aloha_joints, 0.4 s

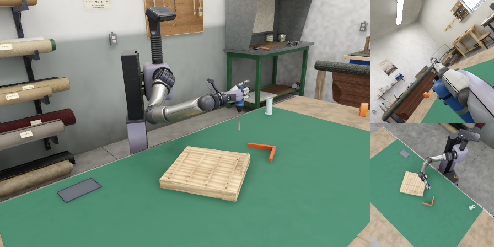R joints 139 123 68 90 -37 -50 26, 395 -501 317, 59 80 11, 80 -59 1, 0, tips 56 80 67, 19 50 79, 5 46 78, -11 46 76. Torso joints 685. Base. Camera -26 -1727 654, 12 92 -37, 99 -14 -4
[2.428, 2.139, 1.195, 1.568, -0.637, -0.870, 0.449, 0.00, 0.056, 0.080, 0.067, 0.019, 0.050, 0.079, 0.005, 0.046, 0.078, -0.011, 0.046, 0.076, 0.685, 0.000, 0.000, 0.000]

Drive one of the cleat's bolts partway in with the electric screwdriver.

[2.483, 2.010, 1.141, 1.238, -0.632, -0.774, 0.360, 0.00, 0.055, 0.080, 0.068, 0.019, 0.048, 0.077, 0.004, 0.045, 0.075, -0.010, 0.046, 0.075, 0.685, 0.000, 0.000, 0.000]
